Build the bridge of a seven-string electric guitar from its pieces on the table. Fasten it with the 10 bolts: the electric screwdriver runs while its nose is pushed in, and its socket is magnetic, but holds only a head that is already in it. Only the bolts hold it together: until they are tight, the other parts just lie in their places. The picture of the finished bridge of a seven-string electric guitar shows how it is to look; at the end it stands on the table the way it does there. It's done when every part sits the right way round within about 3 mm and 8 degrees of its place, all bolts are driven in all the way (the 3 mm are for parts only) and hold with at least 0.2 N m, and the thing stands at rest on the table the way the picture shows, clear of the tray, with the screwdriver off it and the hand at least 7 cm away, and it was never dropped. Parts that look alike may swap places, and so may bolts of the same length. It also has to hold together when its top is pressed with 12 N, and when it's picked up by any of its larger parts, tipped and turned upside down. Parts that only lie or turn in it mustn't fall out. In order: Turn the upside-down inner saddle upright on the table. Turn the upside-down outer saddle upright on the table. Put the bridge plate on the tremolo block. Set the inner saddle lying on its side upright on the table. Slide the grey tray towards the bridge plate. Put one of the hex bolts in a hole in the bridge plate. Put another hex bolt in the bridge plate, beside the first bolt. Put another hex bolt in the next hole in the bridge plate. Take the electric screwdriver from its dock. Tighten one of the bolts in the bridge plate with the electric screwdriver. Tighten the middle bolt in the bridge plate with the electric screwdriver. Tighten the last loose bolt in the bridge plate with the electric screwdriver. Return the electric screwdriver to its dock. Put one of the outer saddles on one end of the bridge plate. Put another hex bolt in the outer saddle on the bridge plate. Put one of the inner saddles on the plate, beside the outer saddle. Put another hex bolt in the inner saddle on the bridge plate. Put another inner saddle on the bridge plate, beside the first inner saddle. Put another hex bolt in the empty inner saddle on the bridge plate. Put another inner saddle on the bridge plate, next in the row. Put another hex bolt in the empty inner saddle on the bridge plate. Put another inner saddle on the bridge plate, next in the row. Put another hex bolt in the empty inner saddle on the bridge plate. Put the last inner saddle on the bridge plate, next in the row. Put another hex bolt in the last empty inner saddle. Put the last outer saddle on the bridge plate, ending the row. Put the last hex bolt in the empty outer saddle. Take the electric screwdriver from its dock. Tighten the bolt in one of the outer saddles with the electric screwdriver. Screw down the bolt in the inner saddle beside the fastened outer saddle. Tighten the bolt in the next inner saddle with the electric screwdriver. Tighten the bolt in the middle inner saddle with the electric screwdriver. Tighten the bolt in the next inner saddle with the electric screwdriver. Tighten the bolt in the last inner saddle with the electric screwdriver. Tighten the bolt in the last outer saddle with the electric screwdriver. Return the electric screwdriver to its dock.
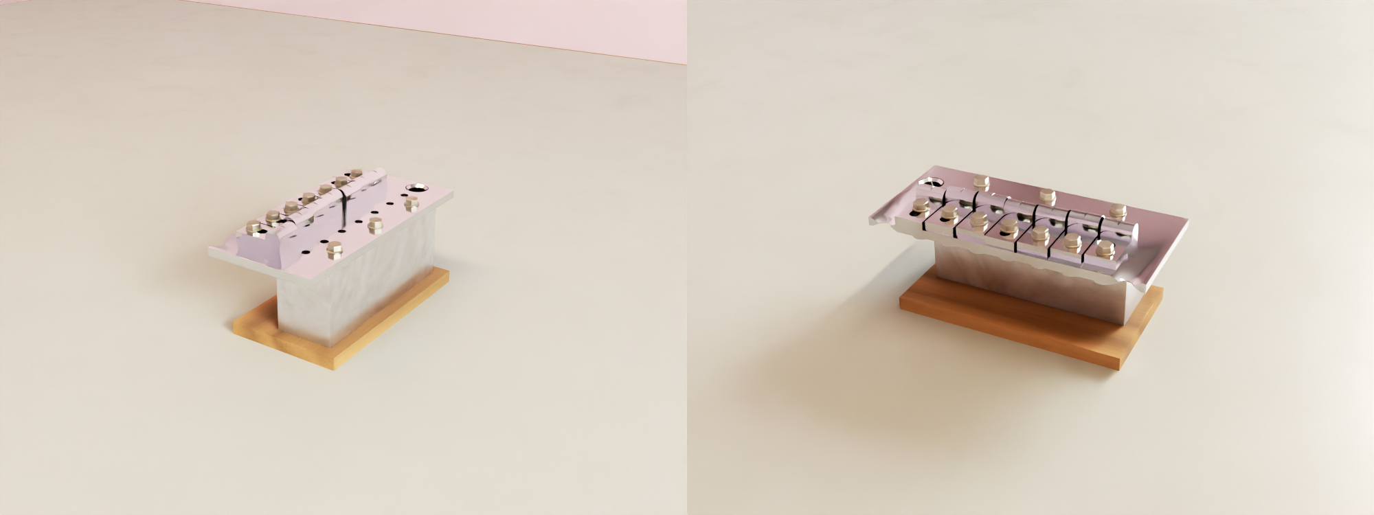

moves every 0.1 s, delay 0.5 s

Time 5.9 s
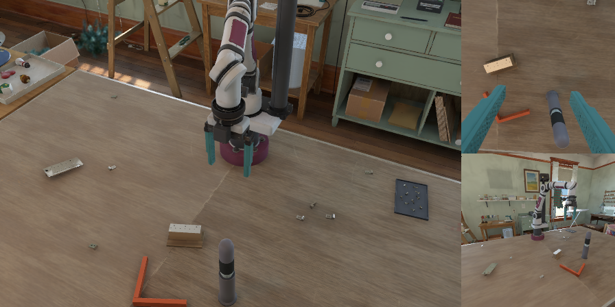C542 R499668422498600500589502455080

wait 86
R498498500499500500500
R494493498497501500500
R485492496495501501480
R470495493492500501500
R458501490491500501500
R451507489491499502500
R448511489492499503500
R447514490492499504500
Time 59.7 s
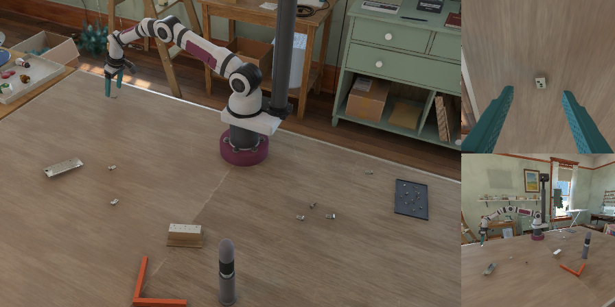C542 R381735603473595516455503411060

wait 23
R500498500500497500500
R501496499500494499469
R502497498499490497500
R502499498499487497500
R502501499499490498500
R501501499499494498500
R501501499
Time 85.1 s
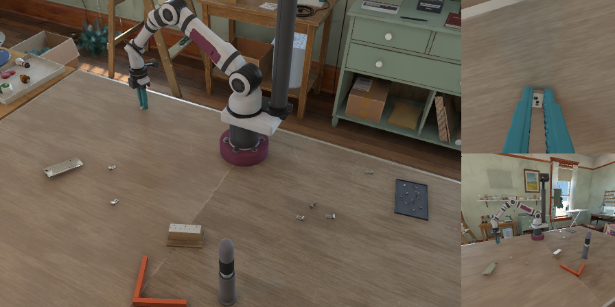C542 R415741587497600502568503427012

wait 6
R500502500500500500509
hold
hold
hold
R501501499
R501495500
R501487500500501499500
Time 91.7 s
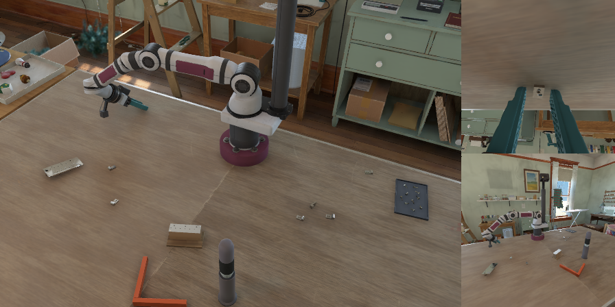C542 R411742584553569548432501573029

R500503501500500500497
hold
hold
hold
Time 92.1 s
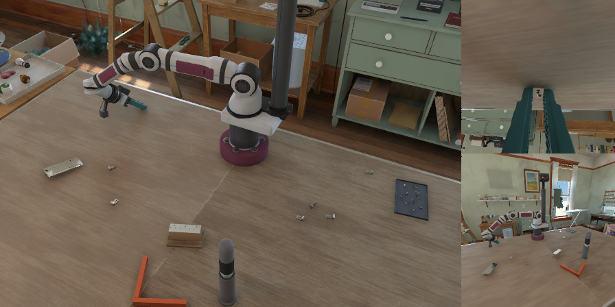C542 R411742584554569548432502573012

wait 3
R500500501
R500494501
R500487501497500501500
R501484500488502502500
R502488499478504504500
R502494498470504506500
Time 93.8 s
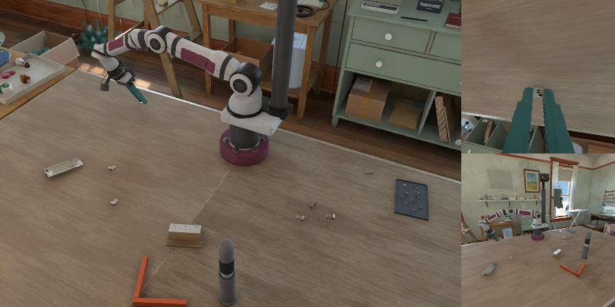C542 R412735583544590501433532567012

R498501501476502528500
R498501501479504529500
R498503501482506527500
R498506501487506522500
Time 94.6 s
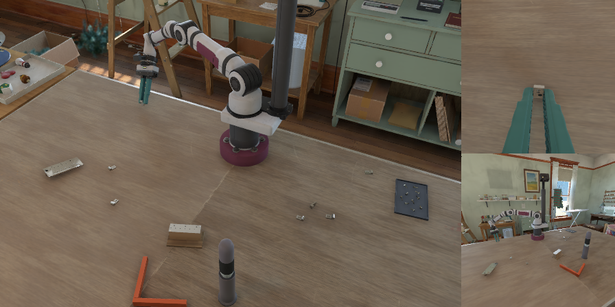C542 R411734583488574433410520539012

R500503500
hold
hold
hold
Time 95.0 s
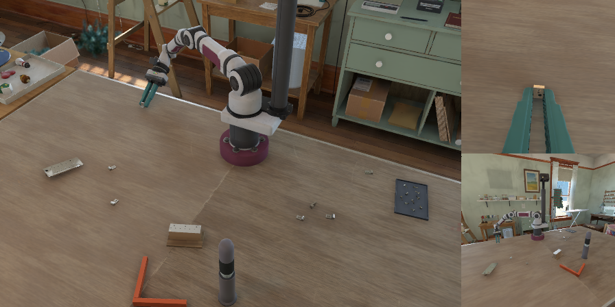C542 R412737584463554424410501544012

hold
hold
hold
hold
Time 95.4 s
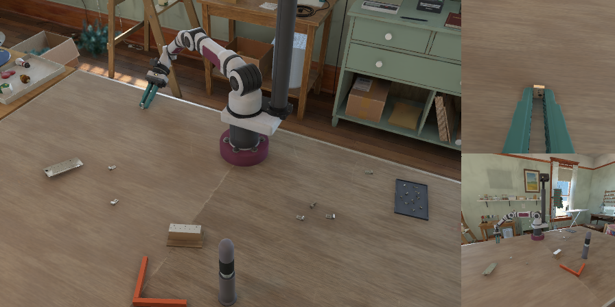C542 R412738584463553424410500544012

hold
R500502500501500500509
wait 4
R501498501
R502491502
R501482502503498496500
R501477501507497490508
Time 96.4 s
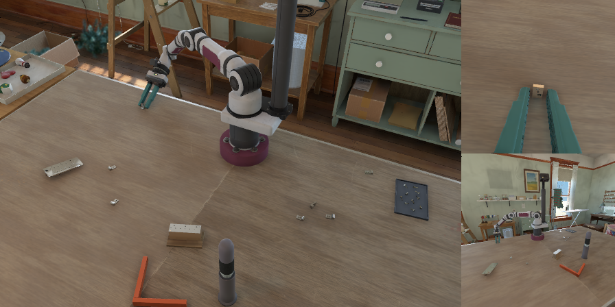C542 R411738584462553424410500544021

R502481498513495483500
R502490496519494477500
R501496496523495474500
R501498497526496474500
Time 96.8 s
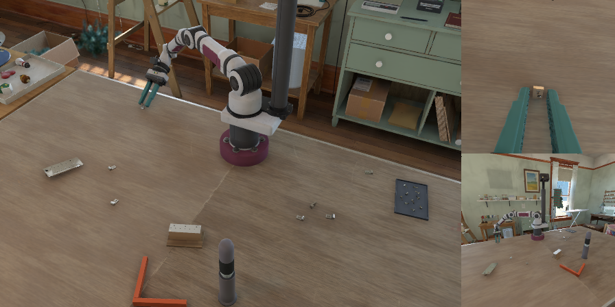C542 R412735584463554425410500544021

R501499498529496477500
R500499499531497479500
R499498499532497483500
R499498500534497486500
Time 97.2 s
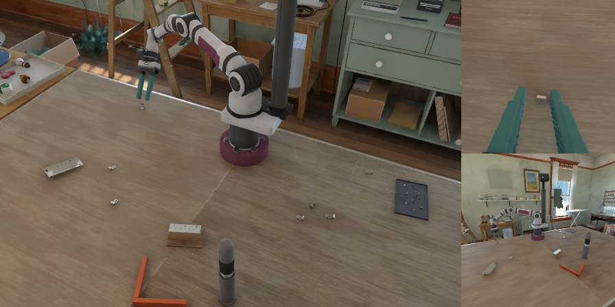C542 R412729583486577437410516540029

R498498500535496490500
R496498499534494495500
R495499497529493499500
R495501496523493501500
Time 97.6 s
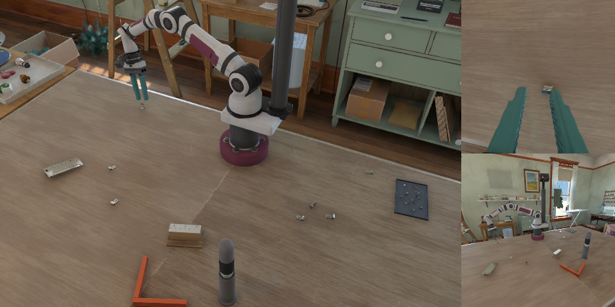C542 R412730581514594470415528545029

R496503496516494501500
R497505497509496501500
R498504498504498501500
R499502499
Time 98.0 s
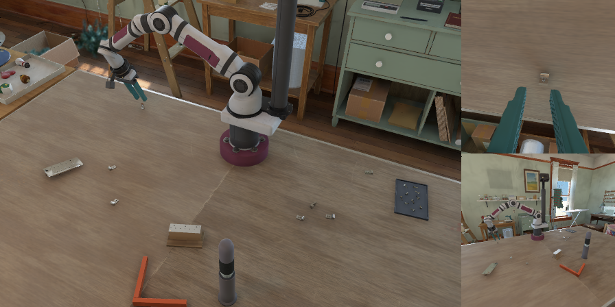C542 R410730581529593524415513551029

hold
hold
hold
hold
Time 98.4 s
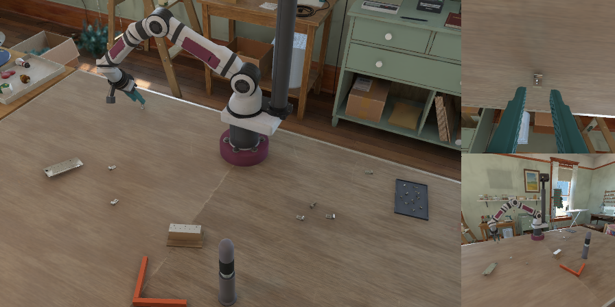C542 R409732579525586544412502547029

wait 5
R501503501
R501507502500499499500
R502511502
R502514502
R502515502
R502515502
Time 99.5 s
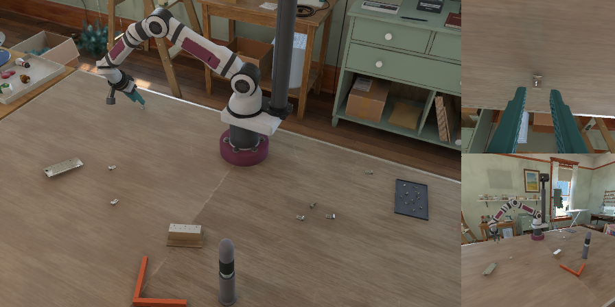C542 R409733579525586545411501546029

R501511502
R501507501500499500500
R501504500
R500502500500500500481
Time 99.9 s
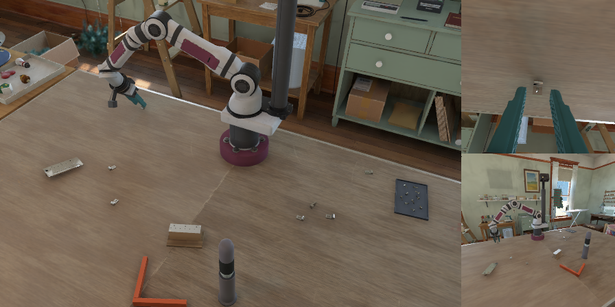C542 R409737580525585546411502545029

hold
hold
hold
hold
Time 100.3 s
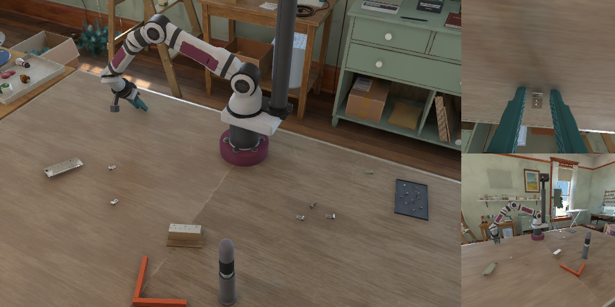C542 R410742581525585546411502545029

hold
R500502500500500500497
hold
hold
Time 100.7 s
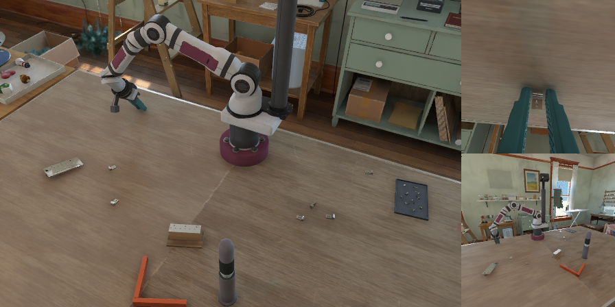C542 R410742581525585546411502545012

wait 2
R501496500
R501490500
R503485501493503499500
R504485502484507497500
R505490501475508498500
R504497499468508501500
R502501499465506505500
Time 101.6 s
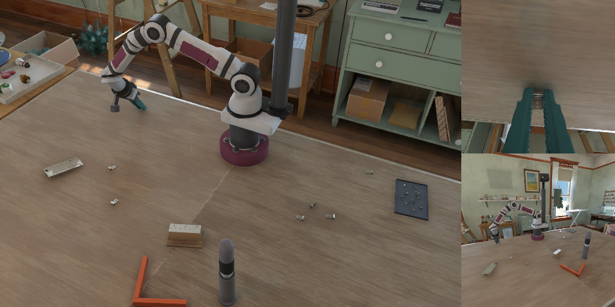C542 R410741581525585546411502545012

R500502499464504509500
R499502499465504514500
R498501499467503518500
R497501499469503521500
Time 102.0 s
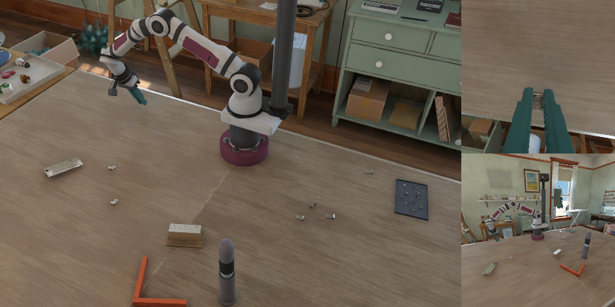C542 R412735581530592525415514550012

R497501499471504523500
R497501500473505525500
R496501501476506526500
R497505502481506522500
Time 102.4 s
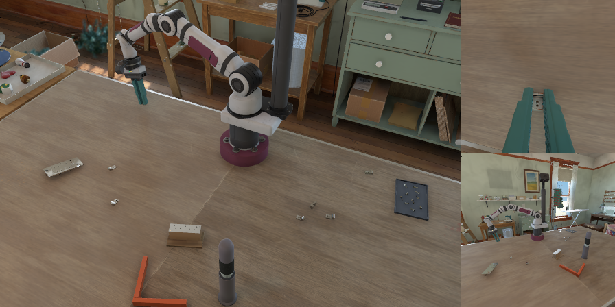C542 R412734581514594467414528543012

R498509502486505518500
R499510501492504511500
R500509501497502504500
R500507500
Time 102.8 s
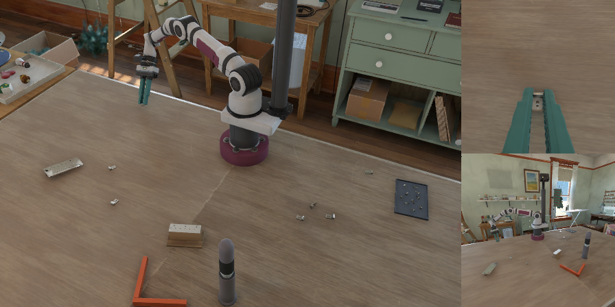C542 R411734581486575436409516539012

R500505500
hold
hold
hold
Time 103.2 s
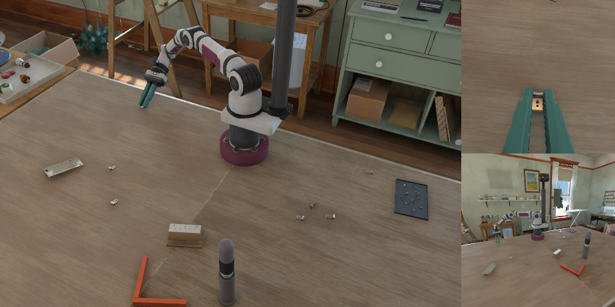C542 R411737583463553424410500544012

hold
hold
hold
hold
hold
hold
hold
hold
hold
hold
hold
hold
hold
hold
hold
hold
hold
hold
hold
hold
hold
hold
hold
hold
R500502500
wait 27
R500502500501500500509
hold
hold
hold
R501501500
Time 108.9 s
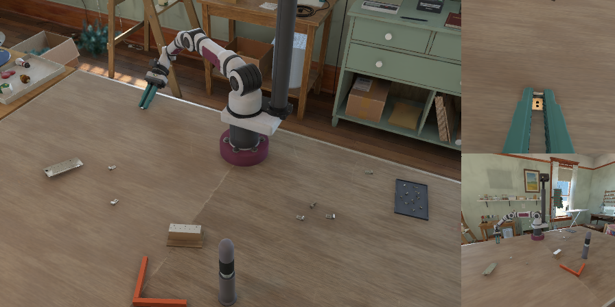C542 R411738583463552423410500544012

R501495502
R501487503
R499476500502497501500
R495471493505492503540
R487474480511484506540
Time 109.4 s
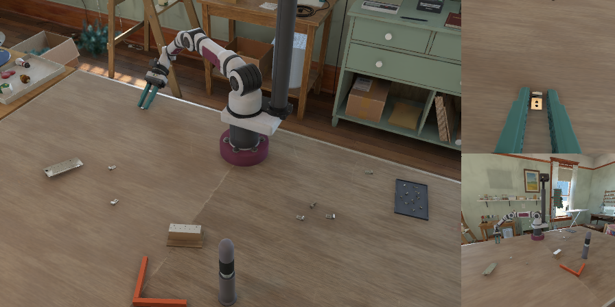C542 R411738583463553424410500544021

R481480470515477510540
R478487467516473513540
R477492468516472513529
R478494468516472513500
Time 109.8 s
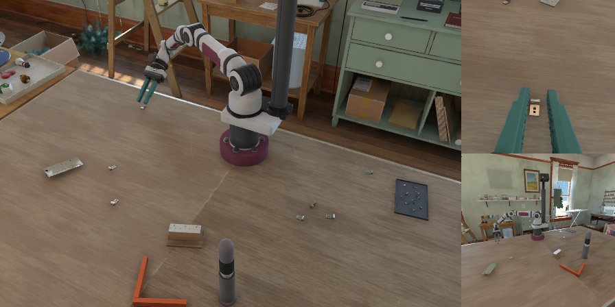C542 R411731583464554424409498541021

R478494468515472514500
R478495467514471514500
R478496468513471514500
R478496469512471514500
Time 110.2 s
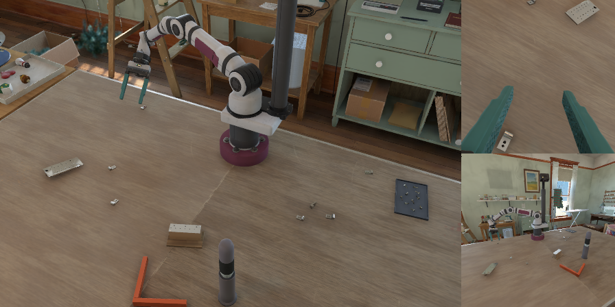C542 R403723570481567428403478505068

R478497469512471514500
R479498468512470513500
R479500466511470513500
R480502465510470513500
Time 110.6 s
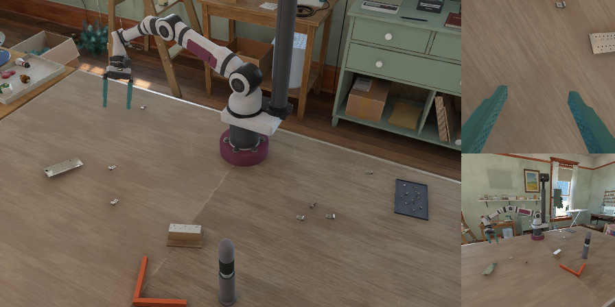C542 R394721556495580440417463458076

R480502465510470513500
R479502464509470513500
R479502462509469513500
R479503461509469513500
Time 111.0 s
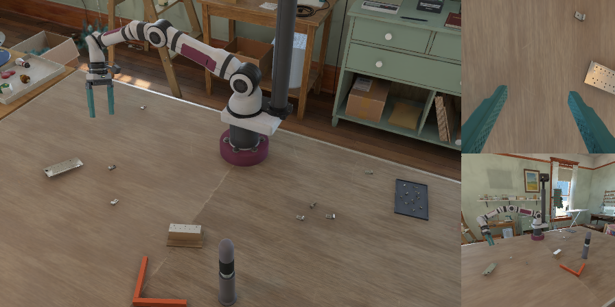C542 R387721544502588453448461424076

R479504461509470513500
R482506460508471512500
R485507460507473511500
R488510466506478509500
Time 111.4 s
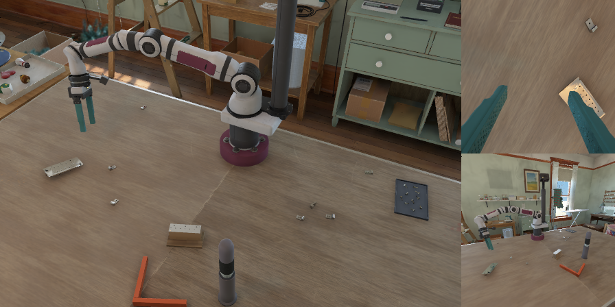C542 R377722528502596471501471404076

R490511475504485506500
R493513486502492503500
R496512493
R498507498
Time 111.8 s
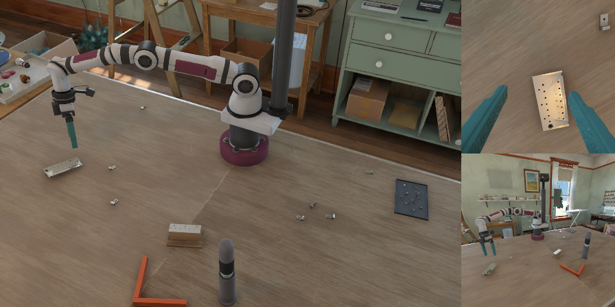C542 R369725512496599484548488413076

R499502500500500501500
hold
hold
hold
